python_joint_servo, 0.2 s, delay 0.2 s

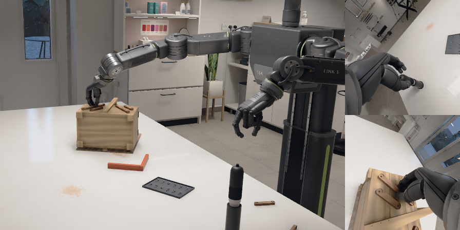R joints 85 31 -106 38 64 -69 83, 680 -427 176, -4 -1 -100, 41 -91 0, 7, tips 12 27 105, 20 48 105, 5 47 106, -8 36 47, -18 35 43. L joints 72 80 -70 107 76 -57 19, 521 378 272, 0 0 -100, -98 17 0, 28, tips 12 -19 104, 20 -60 105, 6 -60 105, -8 -33 55, -18 -33 50. Torso joints 751. Base. Camera 1262 1288 622, -47 -84 -26, -88 48 4
right.servo_j([1.487, 0.537, -1.842, 0.657, 1.111, -1.212, 1.447])
right.gripper.move(0.007)
right.move_thumb(0.012, 0.027, 0.105)
right.move_index(0.020, 0.048, 0.105)
right.move_middle(0.005, 0.047, 0.106)
right.move_ring(-0.008, 0.036, 0.047)
right.move_little(-0.018, 0.035, 0.043)
left.servo_j([1.259, 1.396, -1.225, 1.859, 1.328, -1.002, 0.333])
left.gripper.move(0.028)
left.move_thumb(0.012, -0.019, 0.104)
left.move_index(0.020, -0.060, 0.105)
left.move_middle(0.006, -0.060, 0.105)
left.move_ring(-0.008, -0.033, 0.055)
left.move_little(-0.018, -0.033, 0.050)
torso.move(0.751)
base.move(0.000, 0.000, 0.000)

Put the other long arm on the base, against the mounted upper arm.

right.servo_j([1.480, 0.534, -1.840, 0.649, 1.111, -1.206, 1.447])
right.gripper.move(0.000)
right.move_thumb(0.013, 0.041, 0.101)
right.move_index(0.019, 0.042, 0.103)
right.move_middle(0.005, 0.039, 0.102)
right.move_ring(-0.009, 0.036, 0.047)
left.move_index(0.020, -0.059, 0.105)
